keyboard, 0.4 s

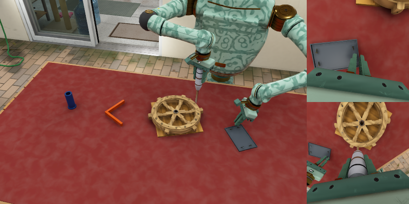R 217 767 997, 0 100 -1, -73 1 68, 37. L 409 945 870, -32 95 3, 6 -1 100, 9. Base. Camera 985, -1 68 73, 100 1 0

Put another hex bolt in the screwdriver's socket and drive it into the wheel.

R> a4 f3 w4 x10 L> d18 f1 s4 i1 q13 l19
